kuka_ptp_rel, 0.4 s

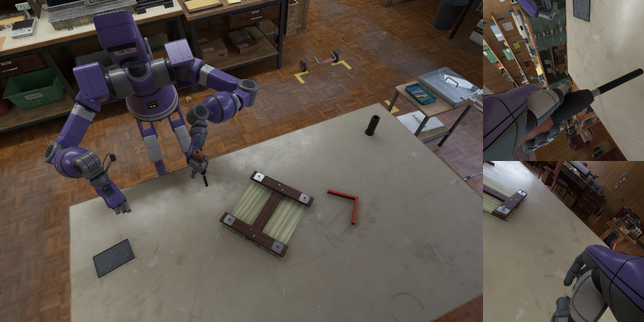R joints 75 47 -33 110 55 -82 20, 554 -205 172, 0 0 -100, 94 34 0, 11, tips 18 29 106, 18 66 108, 6 43 74, -10 40 66. L joints 103 48 -65 118 30 -62 -25, 630 136 312, 86 37 -35, -35 93 12, 0, tips 65 -96 79, 22 -33 77, 6 -29 71, -11 -29 68. Torso joints 383. Base. Camera 1222 73 1119, -58 18 -79, 36 93 -5

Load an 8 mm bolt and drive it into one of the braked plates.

R: PTP_REL {A1 -0.21, A2 0.12, A3 0.08, A4 -0.38, A5 0.06, A6 0.41, A7 -0.40}
R: GRIP(7.1)
R: SET_thumb({thumb_x 0.1, thumb_y 2.1, thumb_z 0.0})
R: SET_index({index_x 0.1, index_y -2.1, index_z -0.4})
L: PTP_REL {A1 0.03, A2 -0.06, A3 -0.01, A4 0.04, A5 -0.03, A6 -0.10, A7 0.03}
SET_base({forward -0.1, left -0.3, turn_left -0.01})
